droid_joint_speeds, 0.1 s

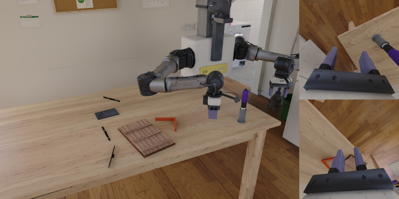R joints 83 53 -76 108 88 -99 -5, 499 -273 208, 0 0 -100, 87 -50 0, 28. L joints 77 48 -71 122 88 -102 39, 432 194 198, 1 -1 -100, -56 -83 0, 61. Torso joints 416. Base. Camera 1319 -857 763, -86 28 -43, 34 94 -4

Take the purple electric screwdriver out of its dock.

[0.01, 0.01, 0.00, 0.01, 0.01, -0.01, 0.00, 0.70, 0.12, -0.26, 0.03, -0.20, 0.09, -0.10, -0.59, 0.32, -0.005, 0.000, 0.000, 0.00]
